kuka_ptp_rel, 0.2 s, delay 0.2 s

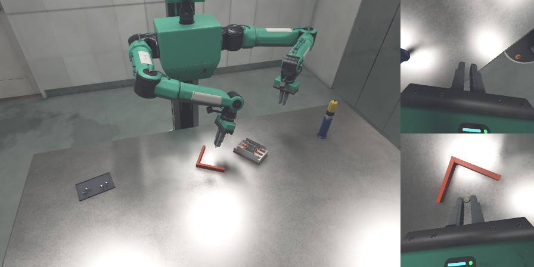R joints 94 3 -108 89 -100 94 -5, 570 19 83, 21 -39 -90, -98 -7 -20, 14. L joints 81 81 -80 125 90 -92 -11, 434 401 153, 0 0 -100, -81 -58 1, 11. Torso joints 559. Base. Camera 1457 -287 943, -74 19 -65, 25 97 -1

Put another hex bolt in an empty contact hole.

R: PTP_REL {A1 -0.82, A2 -4.60, A3 0.67, A4 -5.39, A5 0.97, A6 -1.00, A7 -12.50}
R: GRIP(8.8)
L: PTP_REL {A1 0.01, A2 -0.04, A3 0.01, A4 0.01, A5 0.00, A6 -0.03, A7 0.05}
